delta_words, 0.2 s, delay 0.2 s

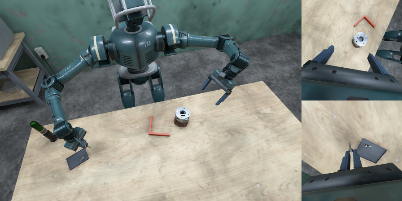R -421 828 318, 7 100 2, -30 4 -95, 10. L 276 638 499, -44 87 -23, -46 0 89, 104. Base. Camera 907, -4 80 60, 100 5 0

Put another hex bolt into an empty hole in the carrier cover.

R right 92 up 16 away 33 tipaway 6 cw 22 tipright 6 close 10 L right 0 B500500500
